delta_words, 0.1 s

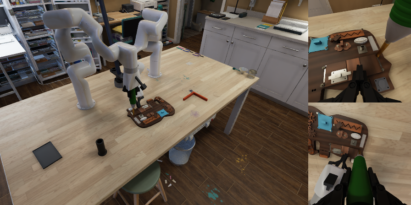R -115 626 857, 0 100 -2, -65 -1 -76, 37. L -90 780 931, 29 63 -72, -92 -1 -38, 0. Camera 826, 2 63 78, 100 -2 0

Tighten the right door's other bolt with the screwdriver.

R down 4 tipaway 0 close 37 L down 9 away 1 tipaway 1 open 1
